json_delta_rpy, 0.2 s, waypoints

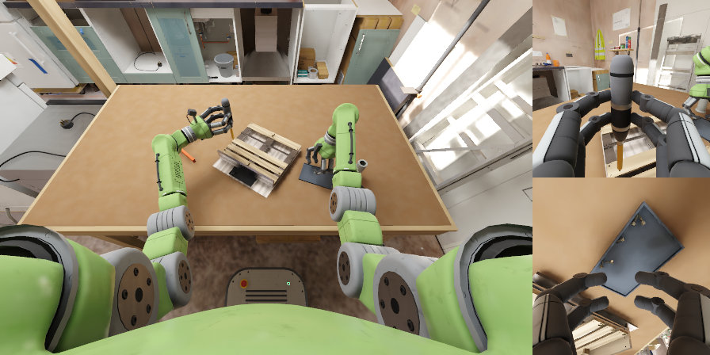R 567 -212 804, -15 21 -97, -94 -32 7, 34, tips 18 -25 130, 18 25 131, -18 25 130, -18 -25 130. L 705 159 970, 63 -78 2, -78 -63 0, 22, tips 19 20 145, 18 -19 145, -18 -19 145, -18 20 146. Base. Head 0 58. Camera 105 1 1465, 53 0 -85, 0 -100 0

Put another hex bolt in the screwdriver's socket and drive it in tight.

{"right": {"position": {"x": -1.1, "y": 0.8, "z": -7.7}, "rotation": {"roll": -1.6, "pitch": 0.5, "yaw": 1.1}, "thumb": {"thumb_x": 0.0, "thumb_y": -0.2, "thumb_z": 0.9}, "index": {"index_x": 0.0, "index_y": 0.4, "index_z": -0.1}, "middle": {"middle_x": 0.0, "middle_y": 0.1, "middle_z": -0.1}, "ring": {"ring_x": 0.0, "ring_y": -0.1, "ring_z": -0.1}}, "left": {"position": {"x": 6.0, "y": 16.0, "z": -20.0}, "rotation": {"roll": 0.0, "pitch": 0.1, "yaw": 0.8}, "grip": 0.06, "thumb": {"thumb_x": 0.0, "thumb_y": -29.7, "thumb_z": -14.9}, "index": {"index_x": 1.0, "index_y": 42.0, "index_z": -25.0}, "middle": {"middle_x": 1.0, "middle_y": 42.0, "middle_z": -25.5}, "ring": {"ring_x": 1.0, "ring_y": -43.0, "ring_z": -26.9}}, "base": {"forward": -0.6, "left": 0.4, "turn_left": 0.1}, "head": {"pan": 0.4, "tilt": 0.1}}
